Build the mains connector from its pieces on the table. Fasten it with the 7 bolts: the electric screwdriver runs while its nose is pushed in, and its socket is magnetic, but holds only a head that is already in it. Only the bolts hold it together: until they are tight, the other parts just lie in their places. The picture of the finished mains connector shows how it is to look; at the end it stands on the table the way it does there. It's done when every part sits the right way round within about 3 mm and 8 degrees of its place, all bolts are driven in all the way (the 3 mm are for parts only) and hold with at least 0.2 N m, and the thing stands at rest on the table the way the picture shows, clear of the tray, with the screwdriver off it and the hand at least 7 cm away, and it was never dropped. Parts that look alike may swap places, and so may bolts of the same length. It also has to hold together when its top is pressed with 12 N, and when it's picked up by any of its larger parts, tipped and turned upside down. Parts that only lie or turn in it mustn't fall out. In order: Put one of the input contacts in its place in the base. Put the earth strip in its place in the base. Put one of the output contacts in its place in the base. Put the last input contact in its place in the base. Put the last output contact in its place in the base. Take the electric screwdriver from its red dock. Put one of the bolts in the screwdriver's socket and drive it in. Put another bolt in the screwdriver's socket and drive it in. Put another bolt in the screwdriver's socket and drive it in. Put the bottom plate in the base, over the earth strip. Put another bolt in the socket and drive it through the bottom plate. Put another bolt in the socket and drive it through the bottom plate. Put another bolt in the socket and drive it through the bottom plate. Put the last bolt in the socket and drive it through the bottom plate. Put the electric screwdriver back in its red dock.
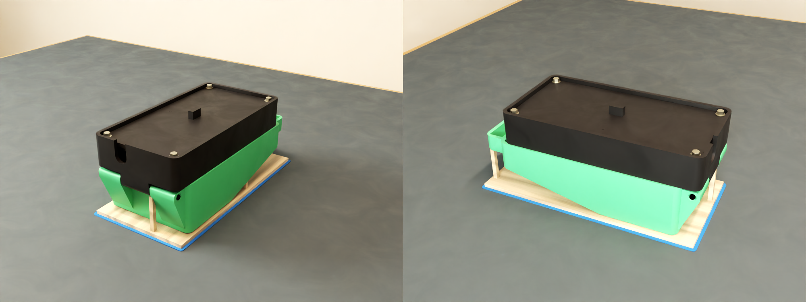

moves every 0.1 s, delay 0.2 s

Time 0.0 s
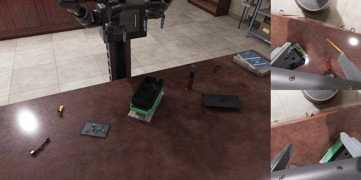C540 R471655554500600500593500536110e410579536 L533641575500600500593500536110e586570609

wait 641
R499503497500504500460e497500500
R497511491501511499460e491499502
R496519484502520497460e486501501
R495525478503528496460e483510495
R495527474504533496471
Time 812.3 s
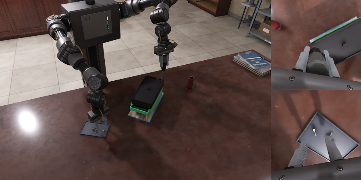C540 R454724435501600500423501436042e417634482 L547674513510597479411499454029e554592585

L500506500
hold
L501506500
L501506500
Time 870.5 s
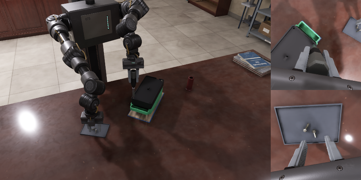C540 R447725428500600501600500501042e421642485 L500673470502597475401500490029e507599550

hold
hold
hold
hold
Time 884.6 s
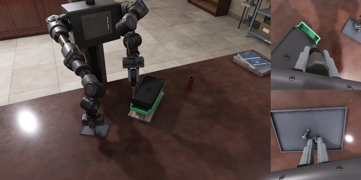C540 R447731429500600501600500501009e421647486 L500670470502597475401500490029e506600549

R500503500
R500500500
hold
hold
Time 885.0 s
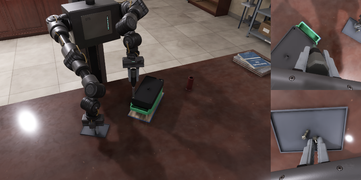C540 R447731429500600501600500501009e421647486 L500670470502597475401500490029e506600549

hold
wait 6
R499500501500500500491
R500500501
R500499501
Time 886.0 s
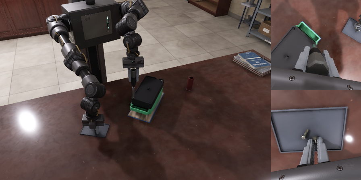C540 R447731429500600501600500501009e421647486 L500670470502597475401500490029e506600549

R502493501
R502485500
R501479500e496483495
R500478500e491480492
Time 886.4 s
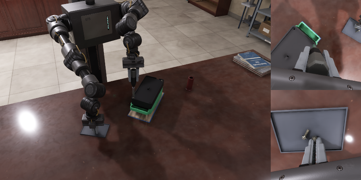C540 R447730429500600501600500501004e421645486 L500670470502597475401500490029e506600549

R499486501
hold
R500499501
hold
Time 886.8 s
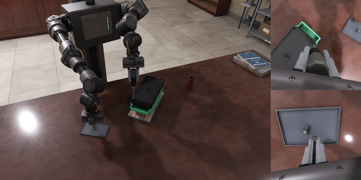C540 R447723429500600501600500501004e419640483 L500670470502597475401500490029e506600549

hold
hold
hold
hold
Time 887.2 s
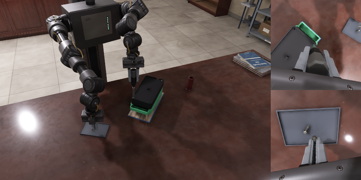C540 R447723429500600501600500501004e419640483 L500670470502597475401500490029e506600549

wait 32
R500501505500496499500e485494492 L499498501
R503500512500488496500 L499497502
R506498518499479493500 L497496503
R508496522499473491500 L496496504
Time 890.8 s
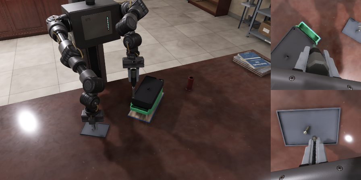C540 R447724431501600501600499504004e413638480 L500670470502597475401499490029e506599549

R509497525498469490500 L496496505
R509497524497468490500e461491490 L499496505
R508498523496467490500 L499496505
R506497521495467490500 L497496505
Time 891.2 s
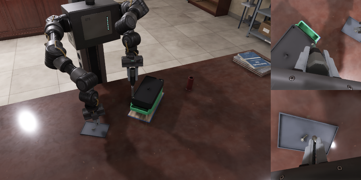C540 R451723439512599500590489541004e394634474 L499669471502597475401500490029e508598550

R505499520494467490500 L495498507
R506498518493468490500 L494498508500501500500
R507498518492469490500 L493499510
R507498518491469490500 L494499511
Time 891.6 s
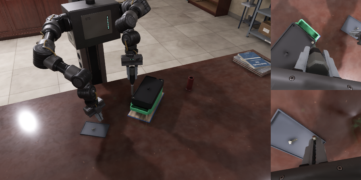C540 R453722447525597501561483578004e383633472 L498668473502597475401500490029e510596552

R507498517490470490500e481497499 L494500512
R506498516489470490500 L493500512
R506497516487470490500 L493500512500501500500
R506497516486470490500 L494499511
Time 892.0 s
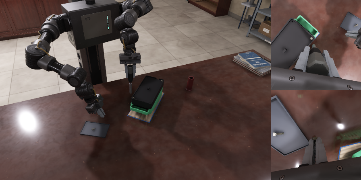C540 R456721454538593502521489597004e375632472 L495669478502597475400500491029e514595553

R506498516486471490500 L493500512
R506498516485471490500 L493501512
R506498515484472489500 L492501512501501500500
R506497515482472489500e487501501 L492501512
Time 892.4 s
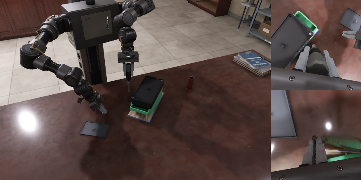C540 R459720460549587502480508598004e369633472 L492669482502597475400500492029e517594555

R506497515482473489500 L493501512
R506496516481474490500 L493501512500501501500
R506498515480475490500 L493502513
R506497514479475489500 L493501512
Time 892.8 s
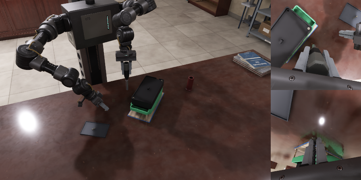C540 R461719466561580503449536578004e364634472 L489670487502597475400500493029e519593556

R506498515478475489500 L493501512
R505497516478476489500 L492500511500501500500
R506497516477477489500e494506501 L492500512
R506497515476478489500 L493501512
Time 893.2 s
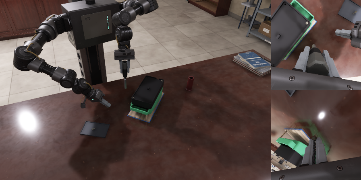C540 R464718472570571503435562543004e360637473 L487671491501597475400499493029e522593557

R506497515475479489500 L493501511
R505496515474480489500 L493500510500501500500e500494502
R504498517474481490500 L493501509
R504497516473482489500 L494502509e498492502
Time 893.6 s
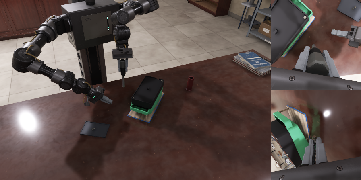C540 R466717478579561504439579500004e358640474 L484671495501597475400499494029e522593558

R505498517473482489500 L495502508
R506497516473483489500 L496501508
R506497517472484489500 L495501508
R506496518471485489500 L496501508
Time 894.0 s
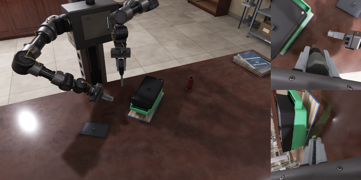C540 R468716484586550504456579456004e356645475 L481672499501597475400499495029e522591559

R506496518470486489500 L496502508
R507496519470487489500 L497502506
R507497520470488489500 L497503504501501500500
R507497522469489489500 L498503503
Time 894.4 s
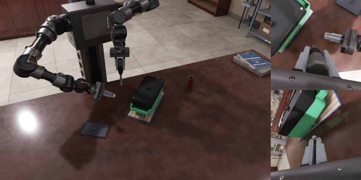C540 R470715491592538504479558421004e356652476 L480673502500597475400499495029e523591559

R508497523469490489500 L499503502500500500500
R510496525470492489500e512521505 L499502502
R512497524473493490500 L499502502
R515500516482496494500 L499502502
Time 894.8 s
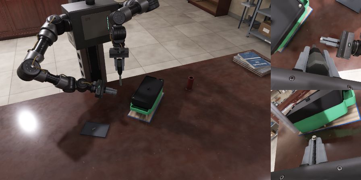C540 R473714500596526504498522402004e359660478 L479675503500597476400499496029e523592559

R515502508491498497500 L499502502
R510501503 L499501501
hold
hold
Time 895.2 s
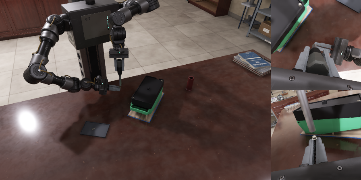C540 R479714505598519504504500400004e365665479 L479676503500597475400499496029e523592558

hold
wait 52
L500500501
L500501501
L500503502
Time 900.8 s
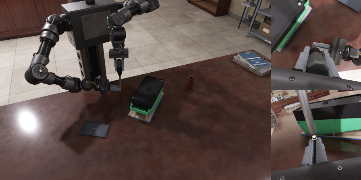C540 R479714506598519504504500400004e365665479 L478676503500597476400499496029e523593558

L500505501
L500505501
L500504500
L500504500
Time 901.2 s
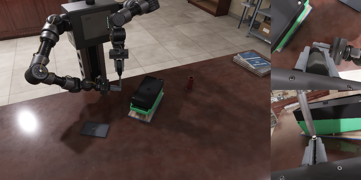C540 R479714506598519504504500400004e365665479 L478678504500597476400499496029e523594558

L500504501
R500499500 L500503501
L500503501
hold
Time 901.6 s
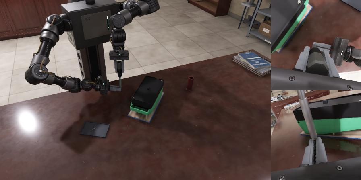C540 R479714506598520504504500400004e365665479 L478679504500597475400499496029e524595558

hold
L500502501
L500503501
hold
L500504501
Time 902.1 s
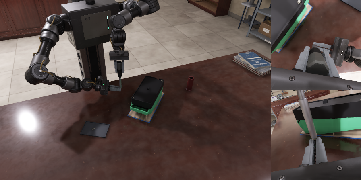C540 R479714506598520504504500400004e365665479 L478680504500597475400499496029e524595558

hold
hold
hold
hold
L500500501
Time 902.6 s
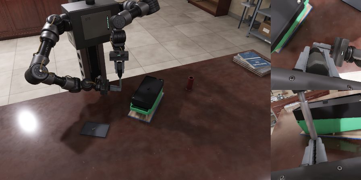C540 R479714506598520504504500400004e365665479 L478680504500597475400499496029e524595557

L500498501
L500498501
hold
L500499500
hold
R499500500500500500515
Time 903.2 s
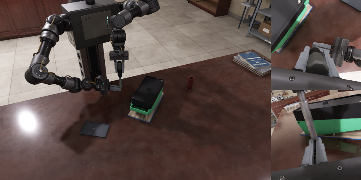C540 R479714506598519504504500400004e365665479 L479680504500597475400499496029e524595558

R499500500500500500505
hold
R500500501
L500498501
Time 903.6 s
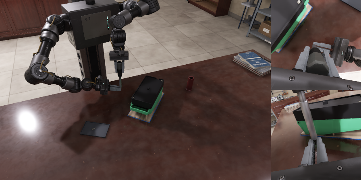C540 R479713505598519504504500400019e365664479 L479680504500597476400499496029e524595557

L500497501
L500495501
L500494501e498493503
L500493500
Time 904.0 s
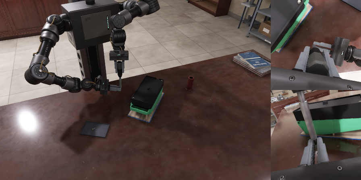C540 R479713506598519504504500400008e365665479 L479679504500597476400499496029e524595558

L500491500
L499489500
L500490501
L500493501
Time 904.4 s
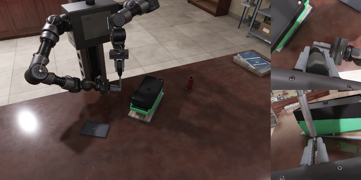C540 R479713506598519504504500400008e365665479 L479677504500597476400499496029e523592559

hold
hold
hold
hold
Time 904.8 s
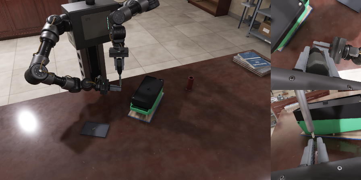C540 R479714506598519504504500400008e365665479 L478675504500597476400499496029e523591559

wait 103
R499500500500500500534 L501498500
R491499496502501501500 L503495501
R482498490505501504500 L505492503
R478498479513504509500e472480497 L507490504
R480500471521506514500 L509490505500499500500
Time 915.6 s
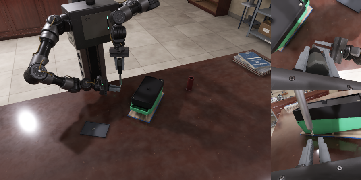C540 R476713504598521504503503400027e361663478 L480673504500597475400499495029e524590560

R483503466527509518500 L514491507500498500500
R486504466528511519500 L519493509500497500500
R488505470527513519500 L522495511500496500500
R488505472525515519500 L523495512500496500500
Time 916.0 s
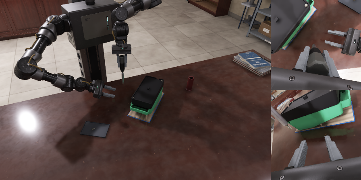C540 R468714492591541504489535407042e354651476 L485670507501597475400499493029e528588564

R488504473525517520500e508468494 L522494512500495500500
R488504475524518520500 L522494511500495500500
R489504475523519519500 L524495511500495500500
R489506476522521519500 L525496512501495500500
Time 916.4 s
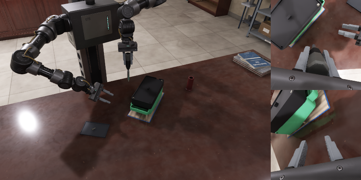C540 R464716481579562503458557429042e356639474 L494668511502597475401499487029e535587569

R490503475520522519500 L525495512501494500500e512491518
R490502476518523519500e524477496 L524495512500494499500e508486520
R489502476517525519500 L524495513500494499500
R488503476516526519500 L523495513500495500500
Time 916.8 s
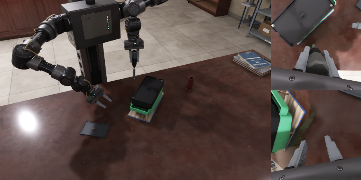C540 R459718471561579503427558464042e362631472 L504667515504597476402499479029e541584576

R489503475514527519500 L523496512500495500500
R490504475513527519500 L523496511500495500500
R489504475511528518500 L521496510500496500500
R487504474509528518500 L519496510500497500500e511497515
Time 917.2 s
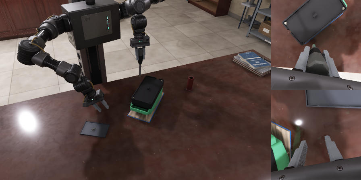C540 R455719461540592502408540505042e373626472 L513666520506597476404500472029e546583582

R487503471507529519500 L518497509500497500500
R487503468505529519500 L516498508500497500500
R486504466503528517500 L513501506
R487505467501525515500 L508503504
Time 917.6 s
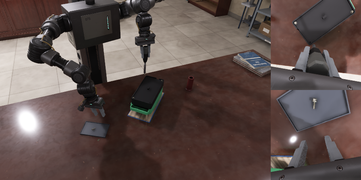C540 R450720449516599501412514544042e388625473 L520665524507597477405499468029e550583588

R490508476500517510500 L504504503
R494511485500509506500 L502504503
R497509493 L501503502
R499504498499501501500
